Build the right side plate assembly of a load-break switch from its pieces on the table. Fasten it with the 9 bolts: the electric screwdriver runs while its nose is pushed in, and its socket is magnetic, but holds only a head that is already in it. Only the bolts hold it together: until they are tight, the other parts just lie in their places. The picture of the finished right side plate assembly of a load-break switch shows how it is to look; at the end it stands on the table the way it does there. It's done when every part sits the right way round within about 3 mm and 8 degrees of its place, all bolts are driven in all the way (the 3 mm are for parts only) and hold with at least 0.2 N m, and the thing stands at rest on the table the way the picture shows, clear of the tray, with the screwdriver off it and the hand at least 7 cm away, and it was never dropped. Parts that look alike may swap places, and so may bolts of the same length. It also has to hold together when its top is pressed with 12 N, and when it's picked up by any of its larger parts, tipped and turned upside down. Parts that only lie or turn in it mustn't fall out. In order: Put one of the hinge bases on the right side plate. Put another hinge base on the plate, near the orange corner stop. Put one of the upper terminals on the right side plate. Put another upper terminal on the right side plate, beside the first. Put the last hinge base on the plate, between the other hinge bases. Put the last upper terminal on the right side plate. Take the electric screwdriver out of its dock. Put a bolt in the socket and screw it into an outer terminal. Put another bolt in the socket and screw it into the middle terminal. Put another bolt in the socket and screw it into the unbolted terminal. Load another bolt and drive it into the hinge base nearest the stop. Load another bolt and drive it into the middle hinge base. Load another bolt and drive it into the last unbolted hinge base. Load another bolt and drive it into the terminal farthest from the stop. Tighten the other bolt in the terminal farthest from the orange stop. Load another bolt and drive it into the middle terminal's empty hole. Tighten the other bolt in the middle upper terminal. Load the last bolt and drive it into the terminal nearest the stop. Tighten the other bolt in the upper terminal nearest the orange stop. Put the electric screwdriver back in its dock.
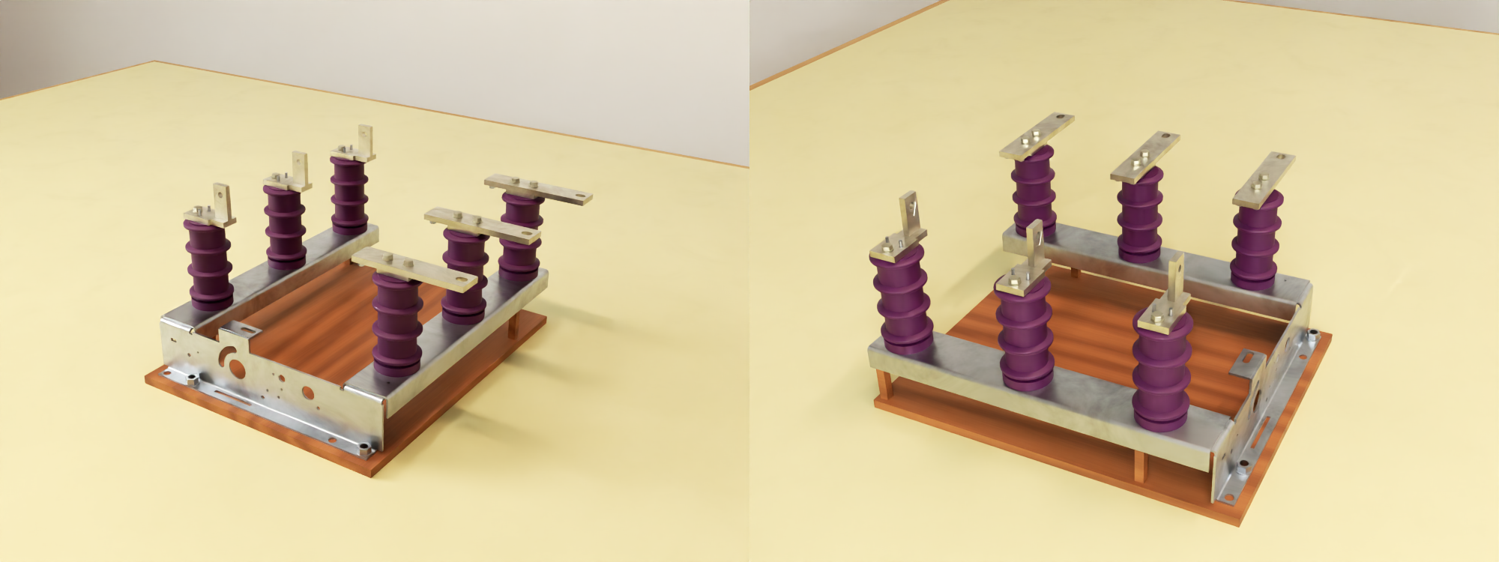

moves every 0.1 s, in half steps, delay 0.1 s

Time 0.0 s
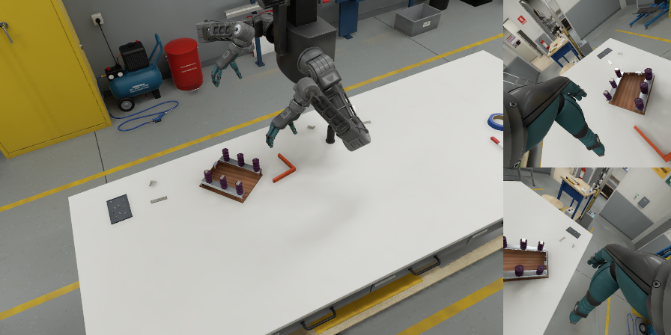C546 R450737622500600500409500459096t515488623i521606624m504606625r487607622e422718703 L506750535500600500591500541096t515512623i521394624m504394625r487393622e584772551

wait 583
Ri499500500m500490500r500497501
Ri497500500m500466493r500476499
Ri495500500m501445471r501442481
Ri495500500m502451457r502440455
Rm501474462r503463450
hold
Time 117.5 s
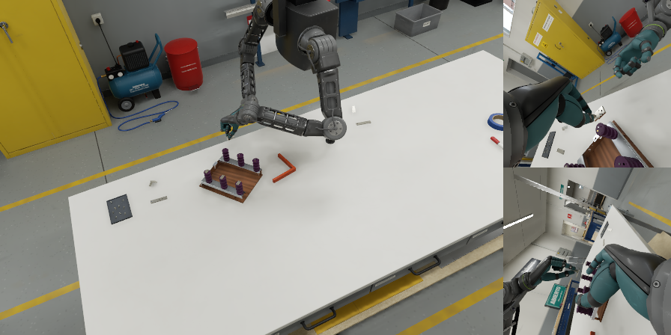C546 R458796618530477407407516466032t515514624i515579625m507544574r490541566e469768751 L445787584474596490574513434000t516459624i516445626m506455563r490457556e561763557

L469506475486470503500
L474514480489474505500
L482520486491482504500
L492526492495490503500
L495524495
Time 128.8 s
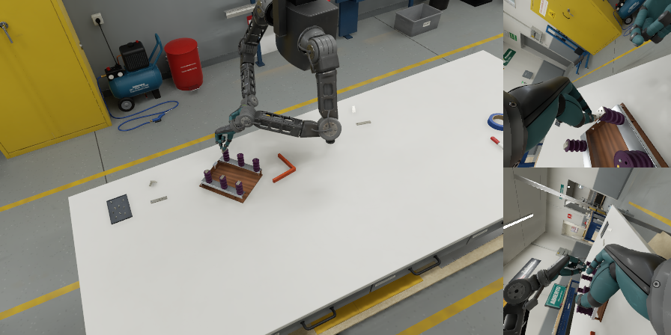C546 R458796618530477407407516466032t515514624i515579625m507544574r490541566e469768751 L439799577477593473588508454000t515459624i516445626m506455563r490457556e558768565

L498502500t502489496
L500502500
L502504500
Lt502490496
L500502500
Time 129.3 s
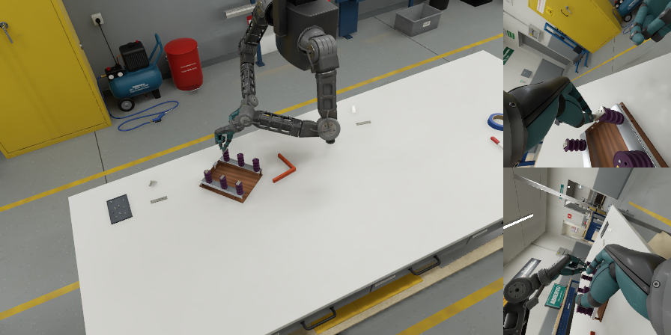C546 R458796618530477407407516466032t515514624i515579625m507544574r490541566e469768751 L438799577479593472589506454000t515459624i516445626m506455563r490457556e557769565

L500500500
hold
hold
hold
hold
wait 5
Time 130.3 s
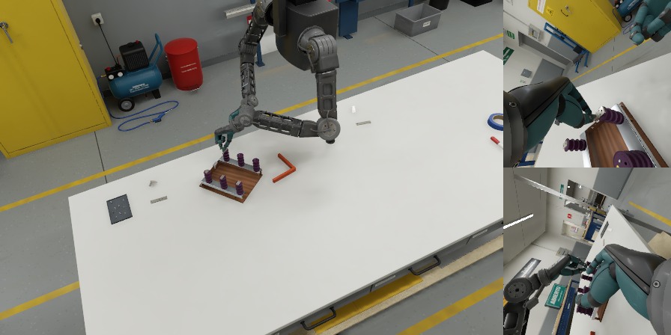C546 R458796618530477407407516466032t515514624i515579625m507544574r490541566e469768751 L438799577479593472589506454000t515459624i516445626m506455563r490457556e557769565

Lt502491497i502509496
Lt501496499i501504499
Lt500501500i500499500
Lt500503500i499497500
Lt500505500i499496500
Lt500506500i499495500m500501504r500501504
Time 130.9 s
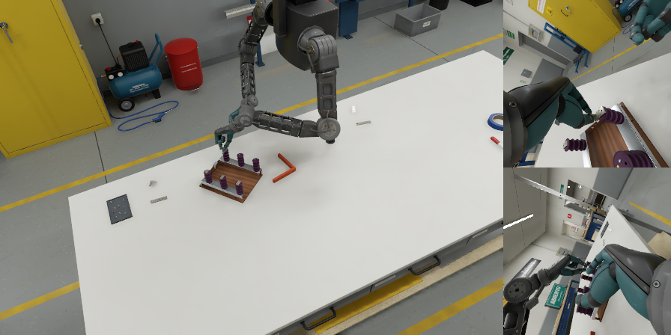C546 R458796618530477407407516466032t515514624i515579625m507544574r490541566e469768751 L438799577479593472589506454000t515461624i516444626m506455563r490457556e557769565

Li499497500r500501505
Lm500501508r500501505
Lt500503500i500498500m500500505r500501505
Lt500504500i500497500m500499504r500501505
Lm500500502r500501504
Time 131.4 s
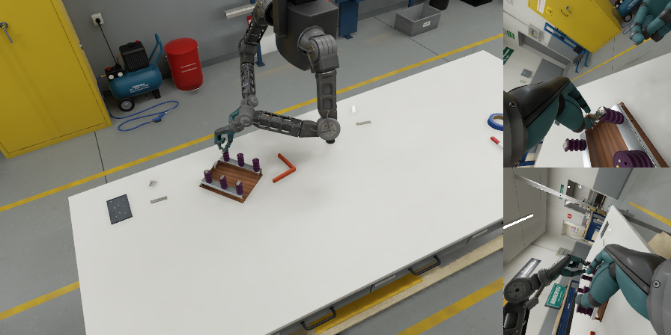C546 R458796618530477407407516466032t515514624i515579625m507544574r490541566e469768751 L438799577479593472589506454004t515467624i515439626m506456570r490459562e557769565

Lm500500502
Lm500500502
Lm500500502
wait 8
L500498500
L500492500
L500484500
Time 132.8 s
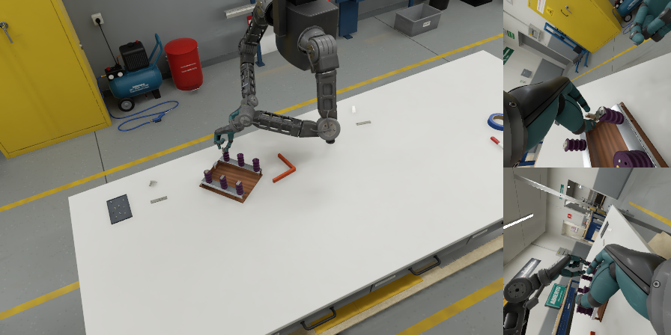C546 R458796618530477407407516466032t515514624i515579625m507544574r490541566e469768751 L438799577479593472589506454009t515470624i515436626m506456574r490460566e557769565

L498476500
L500470500
L500470498
L500474500
L500480500
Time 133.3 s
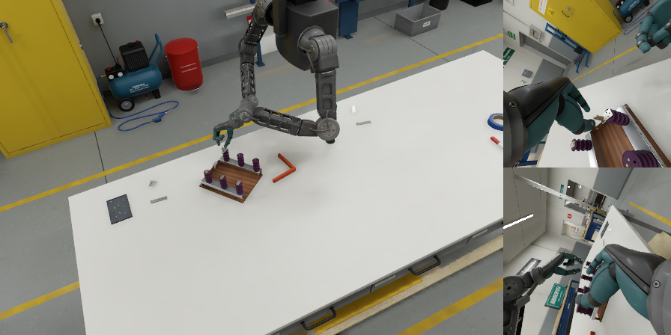C546 R458796618530477407407516466032t515514624i515579625m507544574r490541566e469768751 L438793577479593471589506454009t515470624i515436626m506456574r490460566e555768563

L500488500
hold
hold
hold
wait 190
L500496500
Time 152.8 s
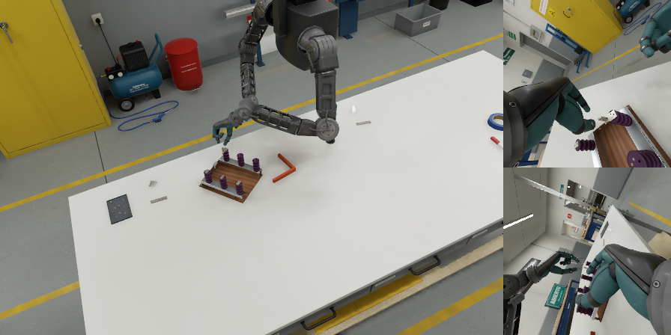C546 R458796618530477407407516466032t515514624i515579625m507544574r490541566e469768751 L438790577479593472589506454009t515470624i515436626m506456574r490460566e555767563

L500488500
L500474500
L500456500
L500440500
L498428500
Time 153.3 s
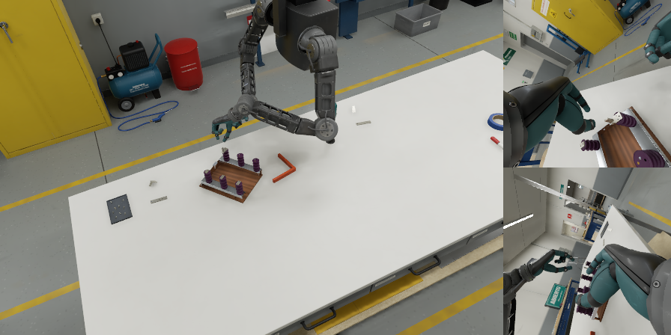C546 R458796618530477407407516466032t515514624i515579625m507544574r490541566e469768751 L438782577478593471589506454009t515470624i515436626m506456574r490460566e553767561

L498424499
L500428498
L500442498
L500460500
L500476502
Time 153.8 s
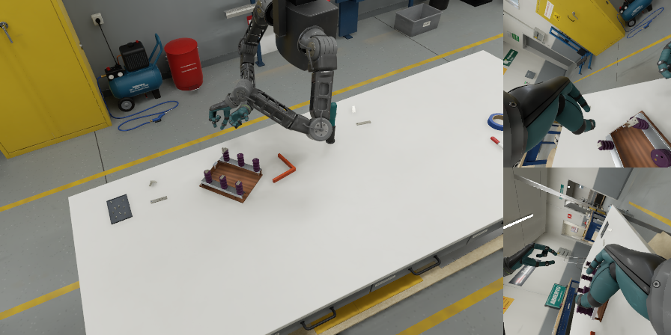C546 R458796618530477407407516466032t515514624i515579625m507544574r490541566e469768751 L438764576478593471589506454009t515470624i515436626m506456574r490460566e545763557

hold
L500498500
hold
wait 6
B500500502
B500498507
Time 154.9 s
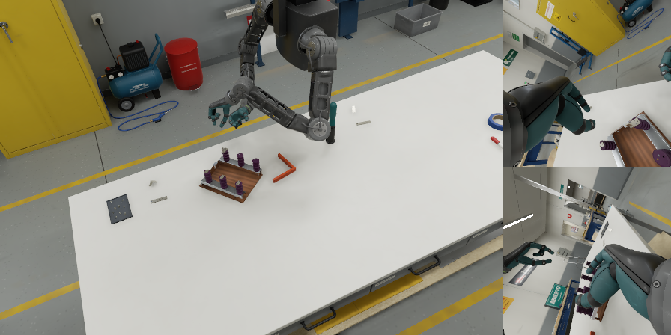C546 R458796618530477407407516466032t515514624i515579625m507544574r490541566e469768751 L438762576479593472589506454009t515470624i515436626m506456574r490460566e544762556

B500496514
B500495522
B500493529
B500491535
B499489541
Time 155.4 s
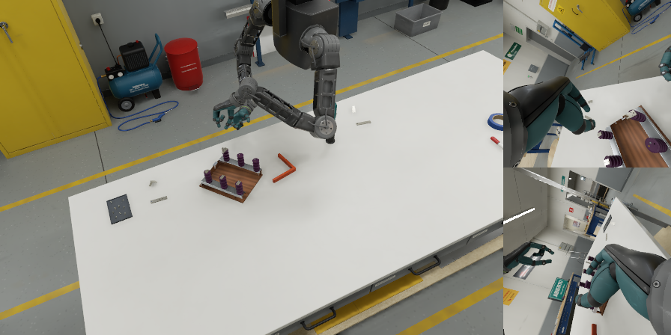C546 R461796615537477410410516459032t515514624i515579625m507544574r490541566e463768748 L444762571481593470592506461009t515470624i515436626m506456574r490460566e550762559

B498487548
B498485554
B498484559
B497482564
B495481568
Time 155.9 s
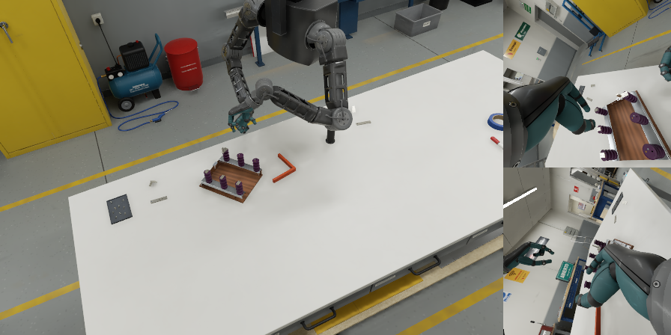C546 R470796608554477419420516442032t515514624i515579625m507544574r490541566e446768740 L463762563487593467598507480009t515470624i515436626m506456574r490460566e568762571

B493479572
B492478576
B490478579
B488478580
B487477582
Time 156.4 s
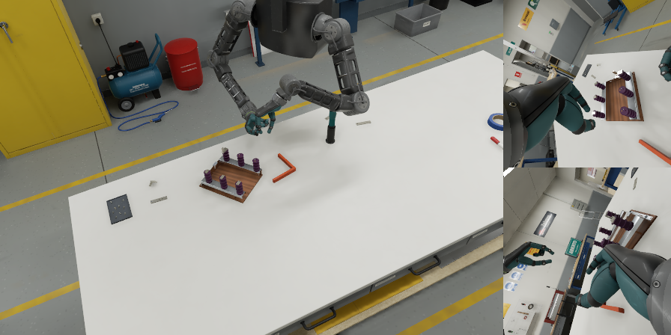C546 R487796605575477438440516422032t515514624i515579625m507544574r490541566e427768725 L493762559497593465599507508009t515470624i515436626m506456574r490460566e591762596

B486477583
B484479584
B482480583
B481481582
B481483581
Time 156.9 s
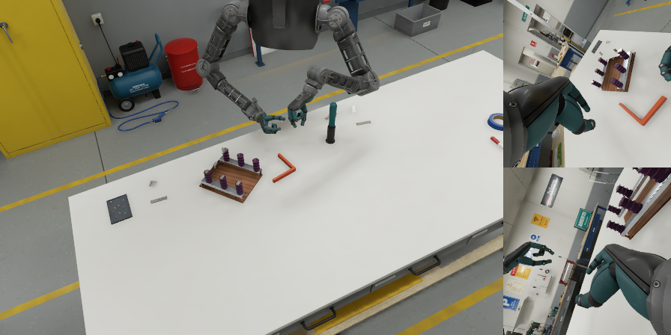C546 R510796611591477464467516407032t515514624i515579625m507544574r490541566e415768705 L529762569508593465592506539009t515470624i515436626m506456574r490460566e610762633

B481485579
B481487576
B481489573
B482491569
B483493565
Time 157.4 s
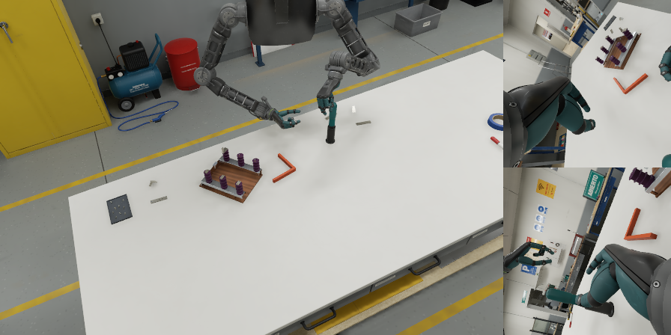C546 R531796623597477492496516401032t515514624i515579625m507544574r490541566e413768686 L562762589518593469577507564009t515470624i515436626m506456574r490460566e621762675

B485494560
B486495555
B487497549
B489497543
B491498536
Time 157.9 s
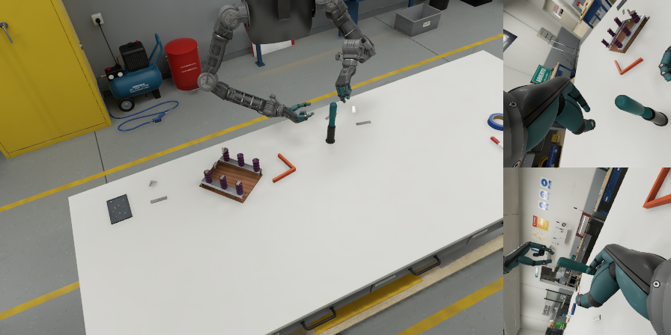C546 R547796636597477513516516403032t515514624i515579625m507544574r490541566e418768672 L584762609524593474561506579009t515470624i515436626m506456574r490460566e623762707

B493499530
B495499523
B496500516
B498500508
hold
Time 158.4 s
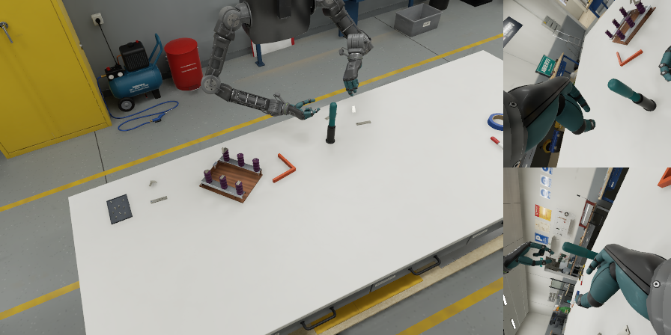C546 R553796643595477521525516405032t515514624i515579625m507544574r490541566e422768666 L593762619526593476554506584009t515470624i515436626m506456574r490460566e623762722

hold
hold
hold
hold
hold
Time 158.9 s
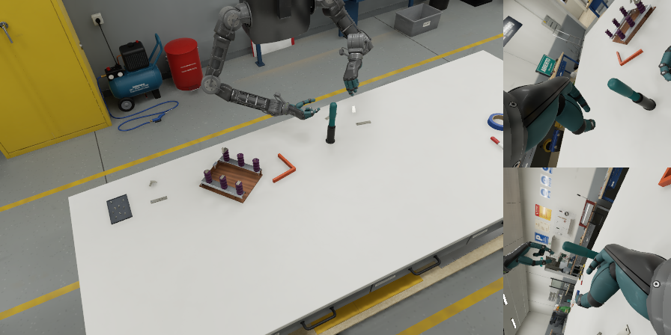C546 R553796643595477522525516405032t515514624i515579625m507544574r490541566e422768665 L593762619526593476554506584009t515470624i515436626m506456574r490460566e623762722

hold
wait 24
Lt500502500i500498500
L501506504502502500500t500505500i500495500
L502516508504506499500
L506530515509512496500
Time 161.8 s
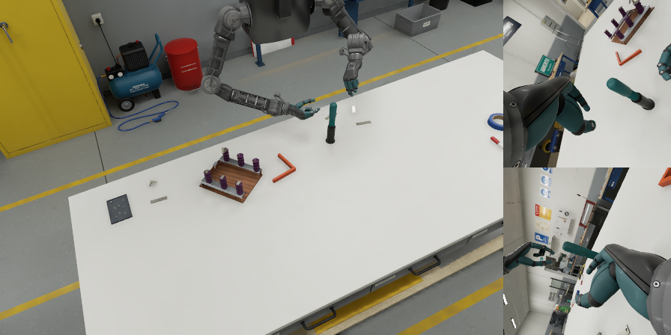C546 R553796643595477522525516405032t515514624i515579625m507544574r490541566e422768665 L593763620526594477555505583014t515473624i516433626m506456574r490460566e623762723

L510544522513518495500
L513556530517524496500
L515566535519528495500
L514572542520530497500
L516572548520532499500
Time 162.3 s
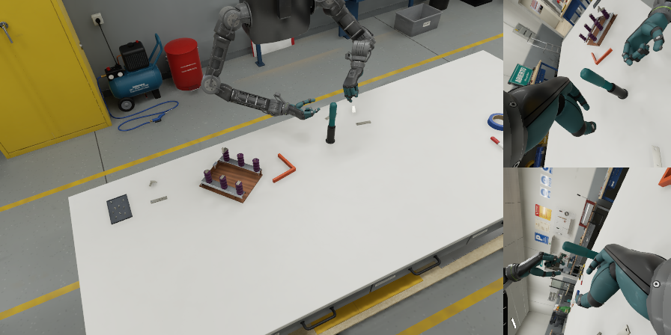C546 R553796643595477522525516405032t515514624i515579625m507544574r490541566e422768665 L596778628527595485571491570016t515475624i516432626m506456574r490460566e627760729

L517570553521532501500
L520566555519532502500e512488534
L521564559517534504500
L522564563516534508500
L525560566515532511500
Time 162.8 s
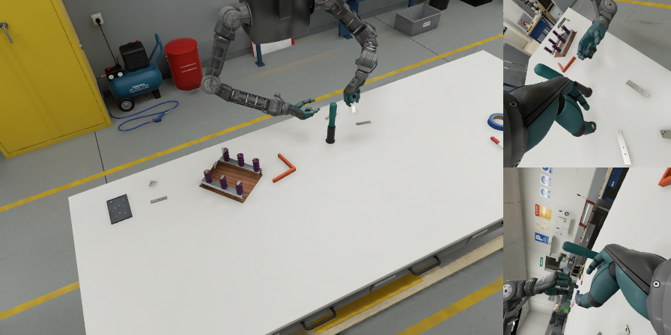C546 R553796643595478522525516405032t515514624i515579625m507544574r490541566e422768665 L601797643521597494589483542016t515475624i516432626m506456574r490460566e631756739

L525556570512532514500
L528554573510532516500
L529552575508530517500
L526546566506526515500
L522542554503520514500
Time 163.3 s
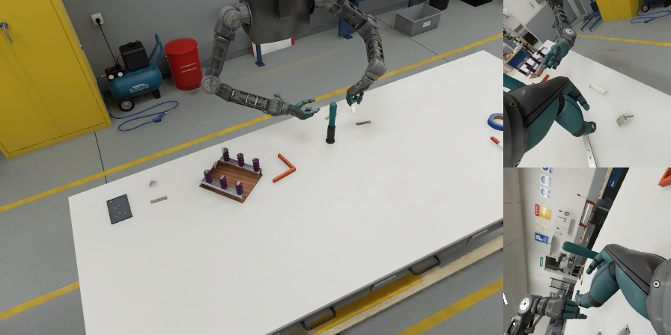C546 R553796643595477522525516405032t515514624i515579625m507544574r490541566e422768665 L608812663507600499599493513016t515475624i516432626m506456574r490460566e635750750

L515532535502512510500
L509522520501506506500
L504512507500504502500
hold
hold
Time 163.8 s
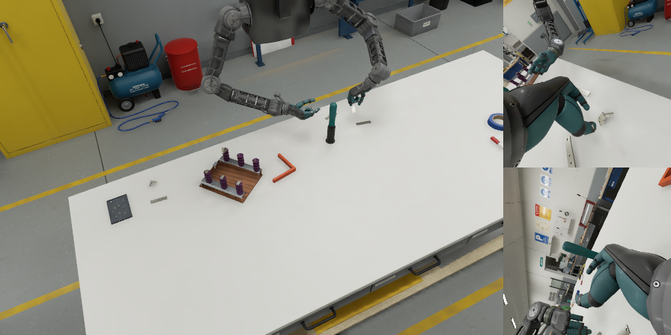C546 R553796643595477522525516405032t515514624i515579625m507544574r490541566e422768665 L611818670500600500600500504016t515475624i516432626m506456574r490460566e635749753

hold
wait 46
L500504502
L499508506502500501500
L500516508
L500524510
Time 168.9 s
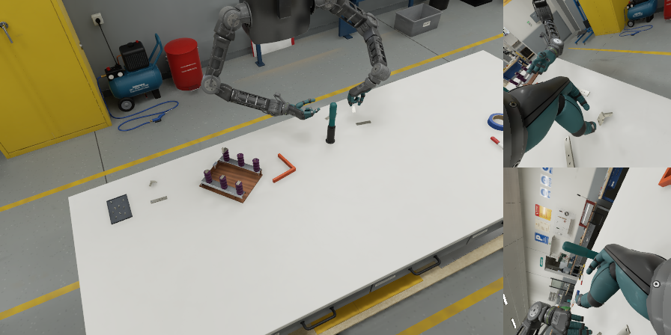C546 R553796643595477522525516405032t515514624i515579625m507544574r490541566e422768665 L611819670500600501600500504016t515475624i516432626m506456574r490460566e634749753

L499530511
L499532511
L499526506
L500520502
L501514498
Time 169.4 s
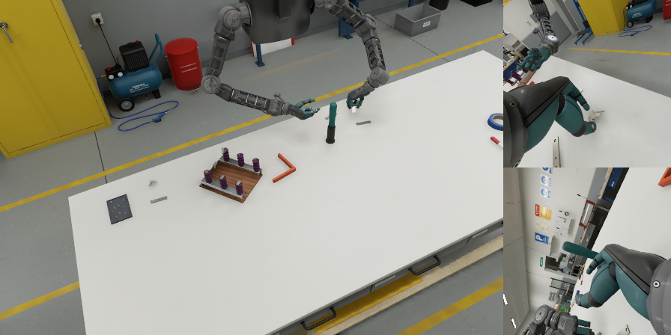C546 R553796643595477522525516405032t515514624i515579625m507544574r490541566e422768665 L610826673500600501600500504016t515475624i516432626m506456574r490460566e633751754

L501508498
hold
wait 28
Lt500497500i499503499
Lt500495500i500506500
Lt500495500
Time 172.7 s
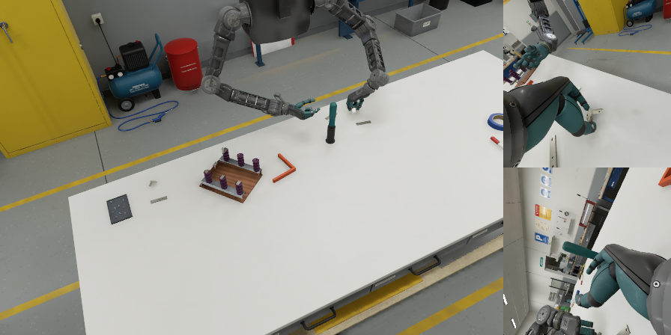C546 R553796643595477522525516405032t515514624i515579625m507544574r490541566e422768665 L611828673500600501600500504016t515475624i515432626m506456574r490460566e632752753

Lt500496500i500505500
Lt500496500i500506500
Li500506500
Lt500499500i500501500
L500500502t500497499i501505498
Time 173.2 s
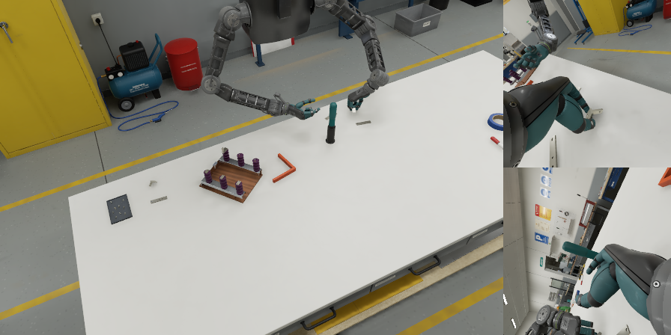C546 R553796643595477522525516405032t515514624i515579625m507544574r490541566e422768665 L611828673500600501600500504006t515469624i515439626m506456574r490460566e632752753

Lt501492498i502509497m500500497r500500497
Lt501490497i502511496
Lt501489497m500500497r500500497
Li501510497m500500497r500500497
Lm500500497
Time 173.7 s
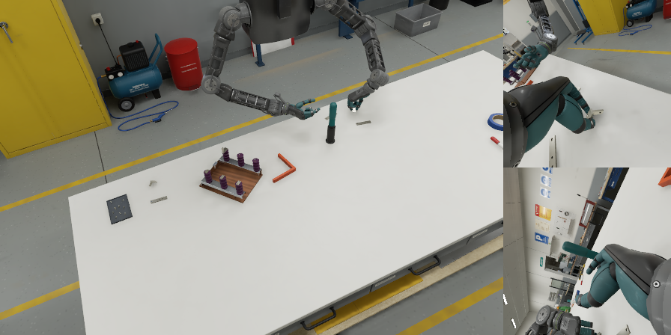C546 R553796643595477522525516405032t515514624i515579625m507544574r490541566e422768665 L611828673500600501600500504005t515468624i516441625m507456571r490460563e632752753

Lm500500497r500500497
Lm500500497r500499497
Lm500500497
Lm500500497r500499497
Lm500500497r500499498
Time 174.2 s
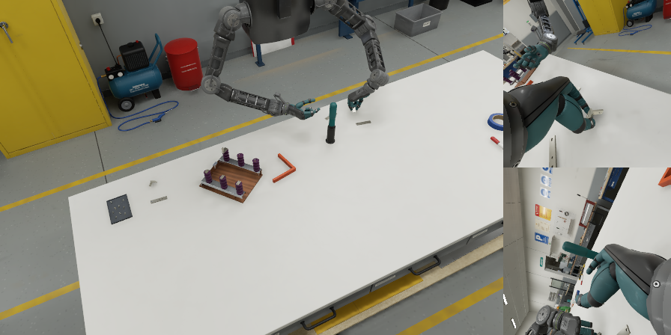C546 R553796643595477522525516405032t515514624i515579625m507544574r490541566e422768665 L611828673500600501600500504005t515468624i516441626m507456567r490459558e632752753

Lm500500497
Lm500499498r500499499
hold
L500498500
L500496500
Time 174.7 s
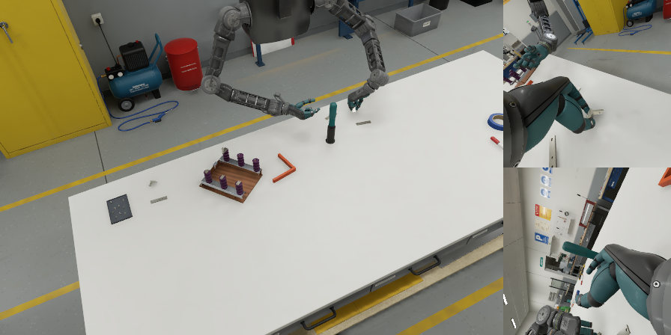C546 R553796643595477522525516405032t515514624i515579625m507544574r490541566e422768665 L611828673500600501600500504005t515468624i516441626m507455563r490457556e632752753

L500494500
L500490500
L500486500
L500482500
L500478498
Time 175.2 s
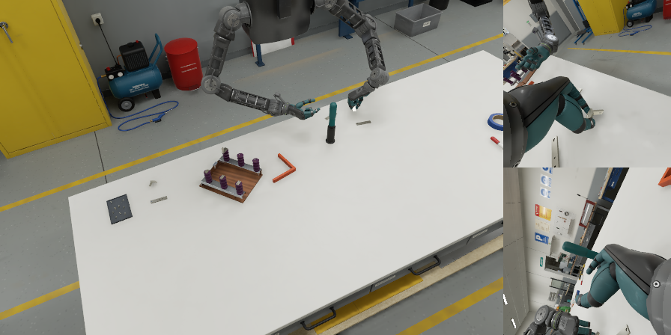C546 R553796643595477522525516405032t515514624i515579625m507544574r490541566e422768665 L611826673500600501600500504005t515468624i516441626m507455563r490457556e633751754

L500476498
L500476500
L500478500
hold
L500496500
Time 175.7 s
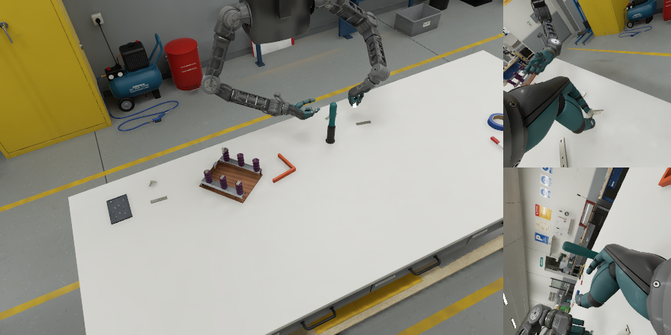C546 R553796643595477522525516405032t515514624i515579625m507544574r490541566e422768665 L611820673500600501600500504005t515468624i516441626m507455563r490457556e635749755

hold
hold
hold
Lt502489497
hold
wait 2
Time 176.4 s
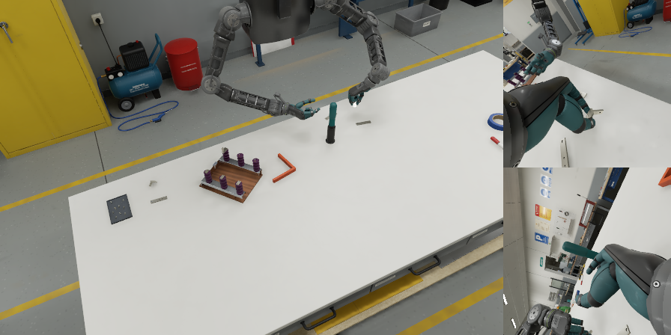C546 R553796643595477522525516405032t515514624i515579625m507544574r490541566e422768665 L611819673500600501600500504005t516468624i516441626m507455563r490457556e635748755

Lt501490497
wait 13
Lt500490497
hold
hold
hold
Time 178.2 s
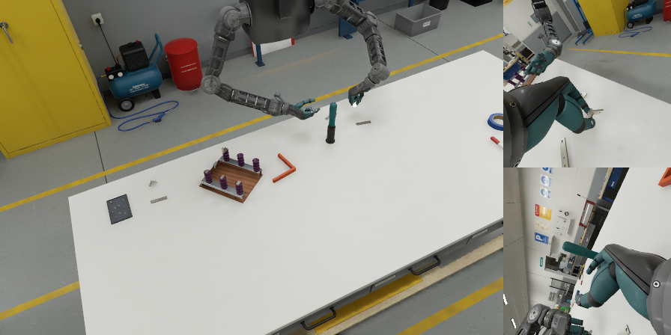C546 R553796643595477522525516405032t515514624i515579625m507544574r490541566e422768665 L611819673500600501600500504005t515468624i516441626m507455563r490457556e635748755

hold
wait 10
Lt502490498
hold
Lt502490497
hold
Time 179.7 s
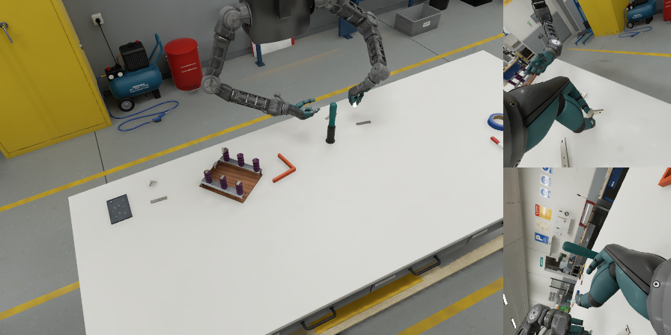C546 R553796643595477522525516405032t515514624i515579625m507544574r490541566e422768665 L611819673500600501600500504005t516468625i516441626m507455563r490457556e635748755

Lt501490497
hold
hold
hold
Lt500490497
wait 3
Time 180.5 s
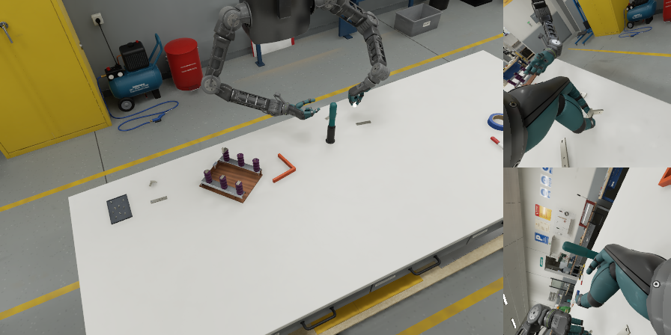C546 R553796643595477522525516405032t515514624i515579625m507544574r490541566e422768665 L611819673500600501600500504005t515468624i516441626m507455563r490457556e635748755

Lt501490497
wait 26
Lt502490497
hold
hold
Lt501490497
hold
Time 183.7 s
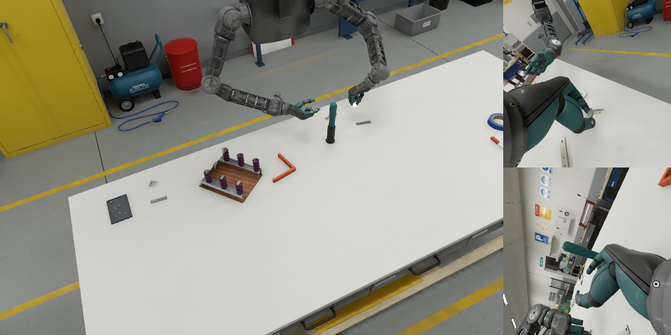C546 R553796643595477522525516405032t515514624i515579625m507544574r490541566e422768665 L611819673500600501600500504005t516468624i516441626m507455563r490457556e635748755

R500500500498500500500t500509500i500492500 L500500498500498502500
R500500500494500501500t500512500i500488500 L497498497503494503500
R500498500490500500500t500512500i500488500 L495494495505490505500t500490497
R498498500482500500500t500504500i500498500 L491490490508486506500
R499496502474498502500t500508498i501491498m500500499r500500499 L486488487513480509500
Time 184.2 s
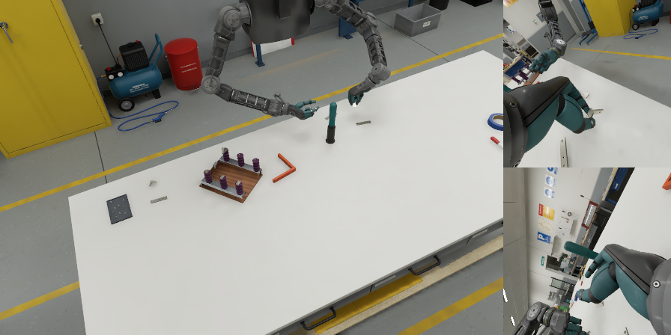C546 R553796643595479523525510404014t515526624i515567625m507544574r490541566e422768665 L610819672497600504600503509005t516468624i516441626m507455563r490457556e634749755

R496494501467498502500t501519494i503480494m500500497r500500497 L484486483515474513500
R496496501464500503500t503528490i505471489 L481486480518470514500
R497496503462500503500m500500497r500500497 L481484480518470514500
R499494504461500501500t501512496i502489496m500500497r500500497 L479484481516470515500
R499494502463500501500t499489504i498513505m499500500r500500499 L481484480516470515500
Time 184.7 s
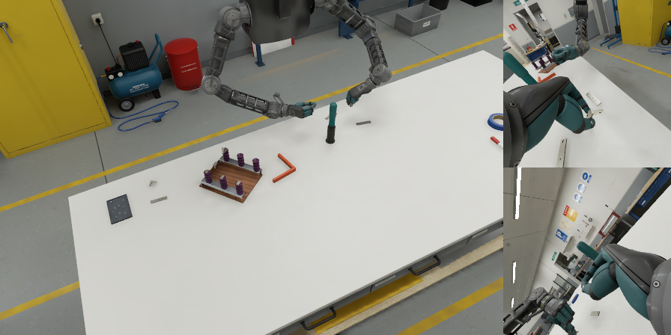C546 R552795644595490528526479406000t516541620i517551621m507544570r490541562e423767663 L604814668482597516593511535005t515468624i516441626m507455563r490457556e632752752

R497496503464500503500m499500502r500500504 L479484481518470516500e484518496
R497496503462502503500i498511503m500500502 L478482479518470516500
R497494503461502501500m500500502 L474482480518470514500
R497494505463502501500m500500502r500500501 L474478478518470514500
R497496505464502503500m500500502 L471476474516470515500
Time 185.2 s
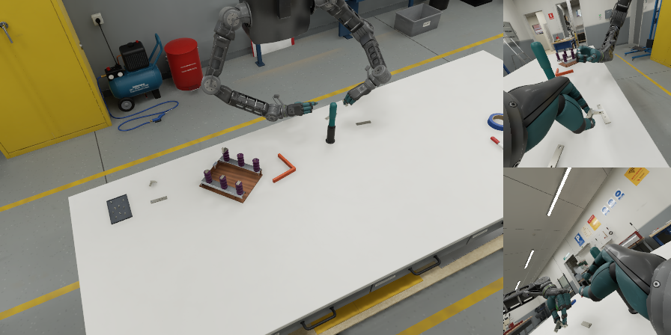C546 R552794645596503528526448419008t515531624i515563625m506544572r490541566e423766662 L597809662463590525577515562005t515468624i516441626m507455563r490457556e629756750

R497496505464502503500m500500502 L469476473516470515500
R497494505463502501500 L465474474518470514500
R497494505463504501500 L459470469518470514500
R497496503461504501500 L454466462516470515500
R497496503462504503500 L448462457515472513500
